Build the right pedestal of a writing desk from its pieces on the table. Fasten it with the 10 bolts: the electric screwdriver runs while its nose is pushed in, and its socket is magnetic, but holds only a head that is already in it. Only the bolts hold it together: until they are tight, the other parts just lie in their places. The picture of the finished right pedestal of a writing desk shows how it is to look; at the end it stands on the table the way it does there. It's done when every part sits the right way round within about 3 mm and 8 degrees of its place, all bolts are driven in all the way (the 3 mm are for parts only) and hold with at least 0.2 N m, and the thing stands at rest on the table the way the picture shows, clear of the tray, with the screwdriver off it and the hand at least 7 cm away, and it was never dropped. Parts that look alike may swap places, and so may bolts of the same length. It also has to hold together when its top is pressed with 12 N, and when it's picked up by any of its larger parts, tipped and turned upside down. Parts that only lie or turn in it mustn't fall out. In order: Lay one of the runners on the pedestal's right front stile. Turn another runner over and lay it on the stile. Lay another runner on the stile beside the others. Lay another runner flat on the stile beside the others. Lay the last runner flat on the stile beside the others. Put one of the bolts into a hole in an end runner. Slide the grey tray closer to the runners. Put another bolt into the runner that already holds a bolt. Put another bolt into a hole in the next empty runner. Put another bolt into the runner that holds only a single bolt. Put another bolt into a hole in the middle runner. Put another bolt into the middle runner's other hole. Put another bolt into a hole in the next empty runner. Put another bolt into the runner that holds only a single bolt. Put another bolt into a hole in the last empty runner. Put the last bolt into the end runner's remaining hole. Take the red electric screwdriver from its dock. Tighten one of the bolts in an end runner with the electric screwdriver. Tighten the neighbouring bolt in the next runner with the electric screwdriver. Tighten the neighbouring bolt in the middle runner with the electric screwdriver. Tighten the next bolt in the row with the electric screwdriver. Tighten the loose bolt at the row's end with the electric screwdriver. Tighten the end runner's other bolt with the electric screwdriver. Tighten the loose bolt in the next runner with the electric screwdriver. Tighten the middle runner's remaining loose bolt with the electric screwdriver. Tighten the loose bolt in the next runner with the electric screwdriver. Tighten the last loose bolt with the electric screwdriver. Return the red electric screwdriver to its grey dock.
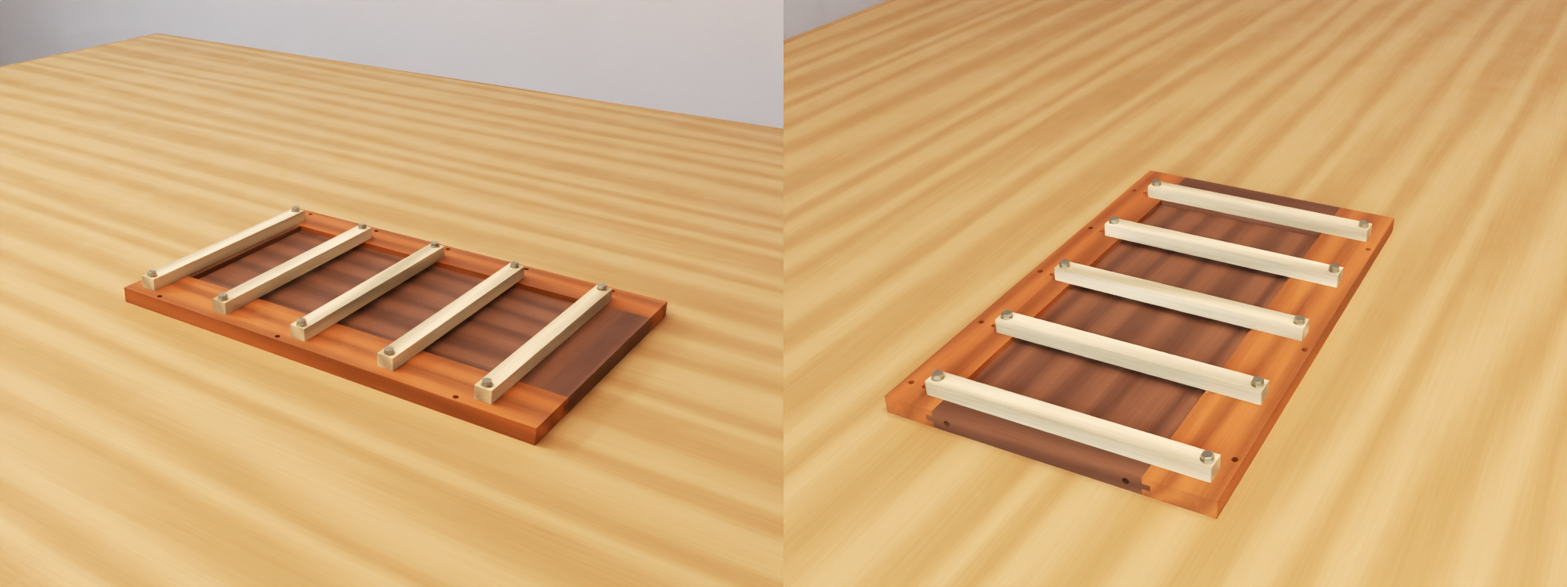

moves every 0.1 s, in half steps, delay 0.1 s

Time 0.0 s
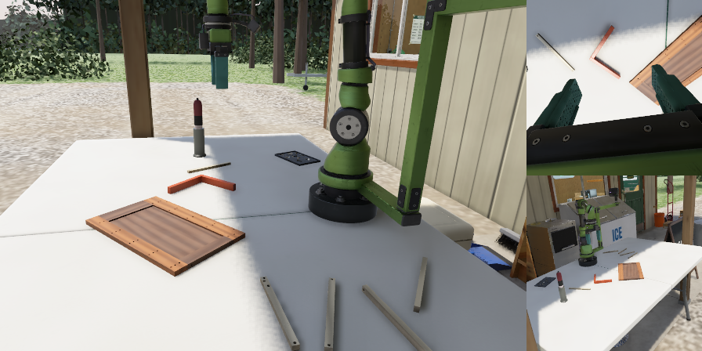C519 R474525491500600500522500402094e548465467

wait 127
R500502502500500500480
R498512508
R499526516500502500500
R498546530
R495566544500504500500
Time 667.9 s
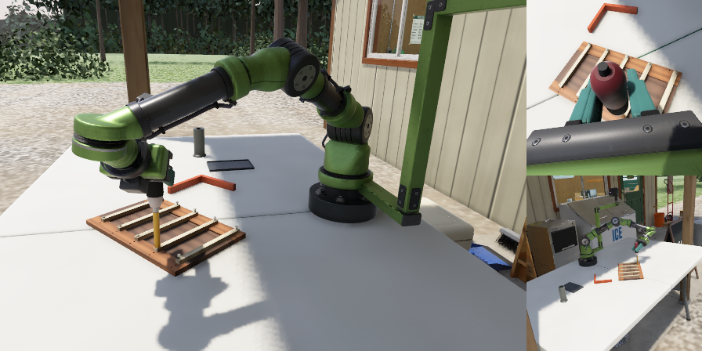C519 R455559412505553584600502492035e512509408

R525500489510500520500
R529502485511500525500
R533504486511502525500
R533506486511502525500
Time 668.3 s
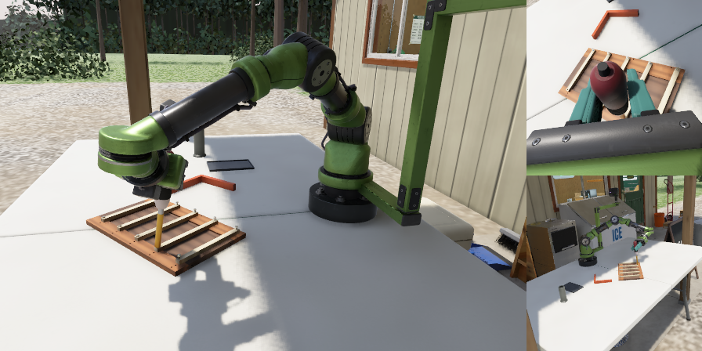C519 R460559410497547588598518494035e518506405

R531508486511500525500
R529508487512500523500e521504488
R525508489509502518500
R518502493504502511500e502500498
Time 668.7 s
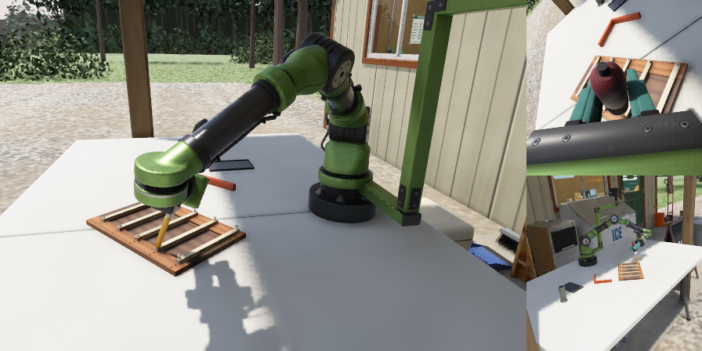C519 R466560407489537592593537496035e525507402

R509496496
R502490498500500498500e492492509
R499486496496500489500
R497478493487500473500
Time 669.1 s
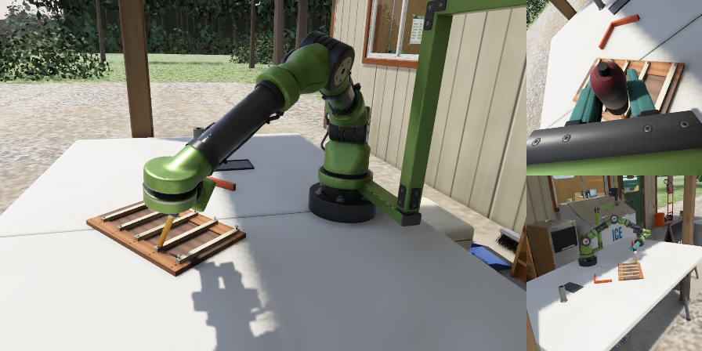C519 R468559406489536593592539496035e525506402

R497472493481498460500
R495472493479498453500
R496476491480498457500
R497486493487498473500
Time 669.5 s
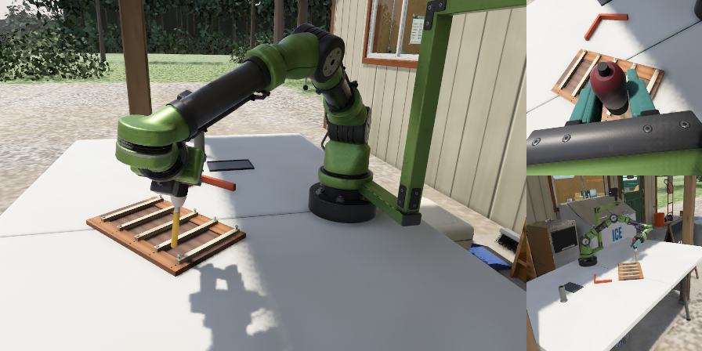C519 R467554405501550586599509493035e522503406

R498496498494498489500
hold
hold
hold
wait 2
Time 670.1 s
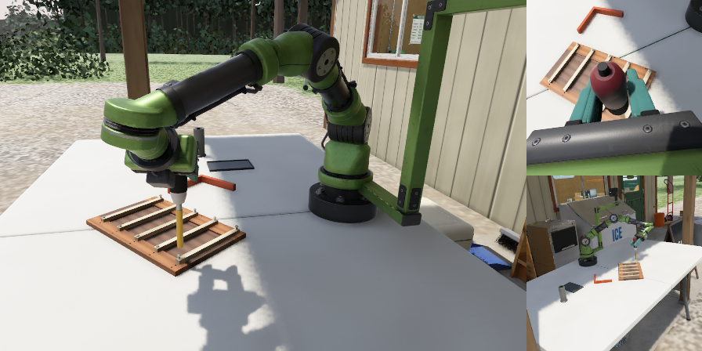C519 R467553404505554584600500494035e520503407

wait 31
R500500498
R501502496
R499506496
R499508494
R499508494
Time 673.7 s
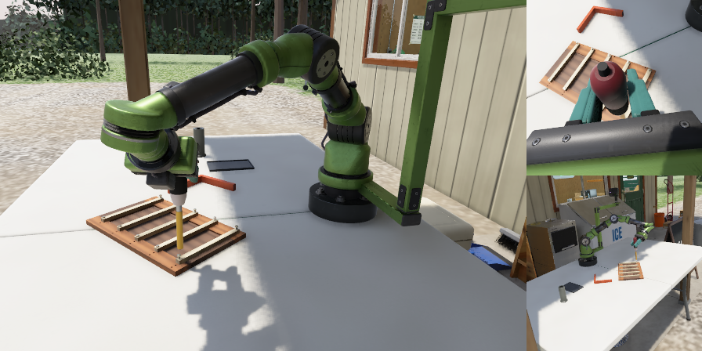C519 R467554403505554584600501494035e520504406

R499508496
R498508498
R500508500
R500506500
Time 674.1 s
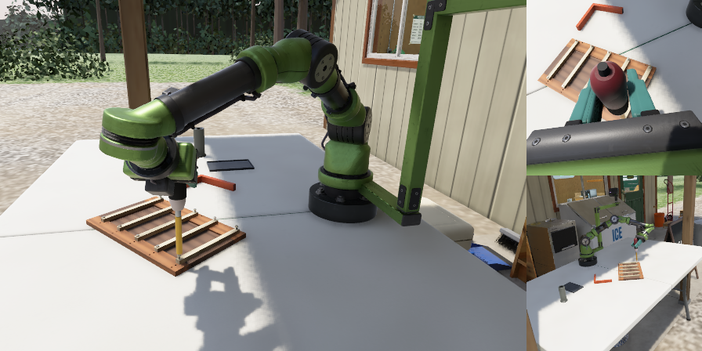C519 R467556402505554584600501494035e519505406

R500504500
R500506500
R502508500498500498500
hold
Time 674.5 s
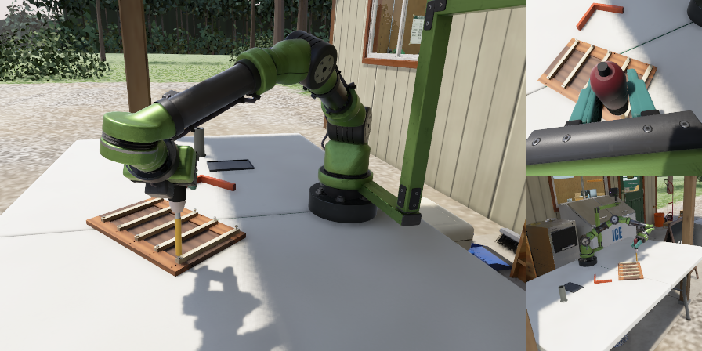C519 R466557403504553584600501494035e519506406

R504506499
hold
R502508498
hold
